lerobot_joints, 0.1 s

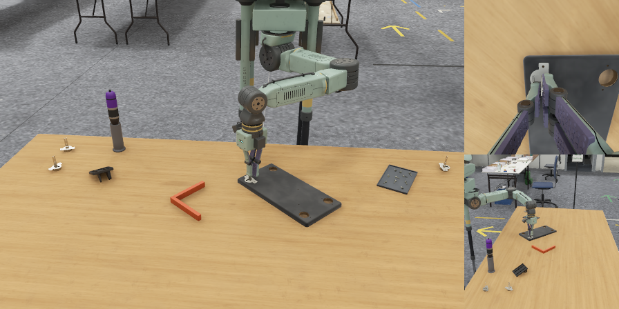R joints -44 95 91 102 -94 -88 -103, 731 -65 52, 0 0 -100, -70 71 0, 2. Torso joints 621. Base. Camera 1912 11 788, -86 -10 -50, -11 99 -1
{"j1.pos": -43.6, "j2.pos": 94.5, "j3.pos": 91.0, "j4.pos": 101.6, "j5.pos": -94.2, "j6.pos": -88.0, "j7.pos": -102.5, "grip.pos": 2, "t1.pos": 620.7, "forward.pos": 0.0, "left.pos": 0.0, "turn_left.pos": 0.0}

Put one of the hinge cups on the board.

{"j1.pos": -43.6, "j2.pos": 94.4, "j3.pos": 91.0, "j4.pos": 101.6, "j5.pos": -94.1, "j6.pos": -87.9, "j7.pos": -102.5, "grip.pos": 15, "t1.pos": 620.5, "forward.pos": 0.0, "left.pos": 0.0, "turn_left.pos": 0.0}
